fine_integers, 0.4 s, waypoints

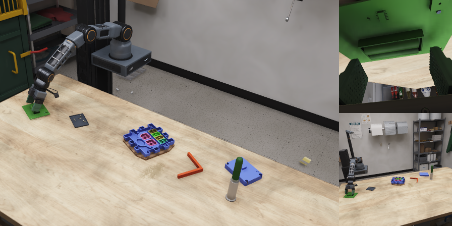R -17 -689 805, -20 -42 -88, 91 -42 0, 84. Base. Camera 1450 -1845 1964, -39 74 -55, 85 51 8
-1702,-68944,80477,23763,15191,-5929,8382,0,0,0

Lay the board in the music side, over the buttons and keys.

-1715,-68825,79130,23702,15122,-5886,8383,-4,0,1
